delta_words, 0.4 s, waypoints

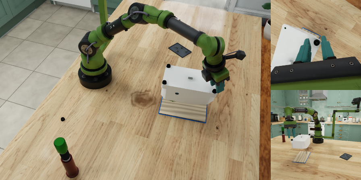R 309 674 636, 32 94 13, 35 0 -94, 29. Camera 904, 0 74 67, 100 0 0

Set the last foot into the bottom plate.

R left 68 up 12 near 18 ccw 8 open 31
